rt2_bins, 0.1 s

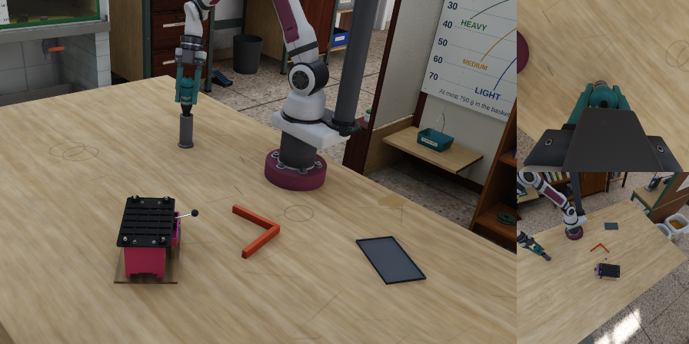R 146 -313 149, 27 21 -94, 63 -78 0, 37. Camera 973 785 699, -63 -60 -49, -72 68 9

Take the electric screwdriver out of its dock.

0 128 128 144 128 128 128 169
